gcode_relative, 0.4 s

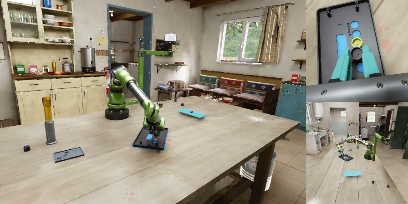R 455 -13 50, -45 50 -74, 74 67 0, 24. Camera 1120 -569 438, -76 60 -25, 61 79 3

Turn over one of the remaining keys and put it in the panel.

G91 G1 X0.3 Y-0.3 Z-2.3 A0.0 B0.0 C0.0 S0.0
